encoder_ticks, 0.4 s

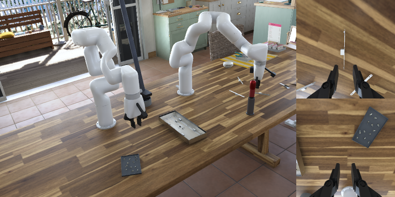R joints -9 -20 14 146 6 53 0, 409 -300 171, 0 0 -100, 0 -100 0, 27. L joints 0 24 -46 120 24 45 -32, 418 673 80, -1 0 -100, 47 -88 -1, 34. Camera 1476 -857 920, -76 46 -46, 55 83 -8
1941,1825,2205,3710,2115,2651,2051,27,2047,2326,1530,3415,2318,2564,1680,34

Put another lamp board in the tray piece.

1941,1825,2205,3709,2115,2651,2051,27,2021,2346,1551,3406,2342,2550,1649,34
